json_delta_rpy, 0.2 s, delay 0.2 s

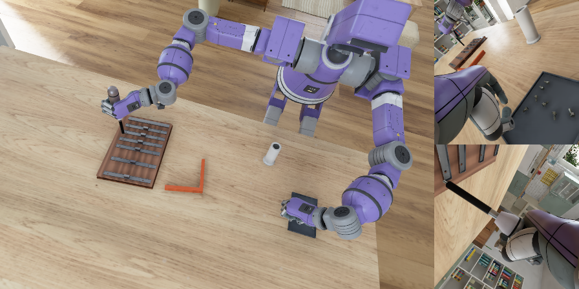R 457 -717 171, -11 -99 -12, 99 -10 -9, 0, tips 36 63 103, 20 36 70, 5 35 69, -9 32 64. L 580 4 23, -2 -5 -100, 43 90 -5, 1, tips 17 -35 107, 18 -59 108, 6 -43 74, -10 -40 66. Base. Camera 1021 -255 902, -59 -5 -81, -26 96 13

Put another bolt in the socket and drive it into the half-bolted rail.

{"right": {"position": {"x": -8.1, "y": 0.0, "z": -2.7}}}
